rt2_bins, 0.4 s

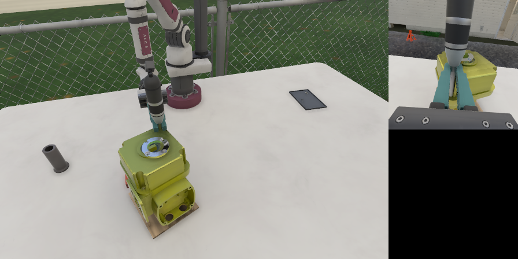R 426 -129 206, 99 4 -15, 4 -100 0, 10. Camera 866 -125 561, -74 15 -65, 22 97 -4

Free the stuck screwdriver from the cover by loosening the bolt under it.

0 128 128 128 128 128 144 255
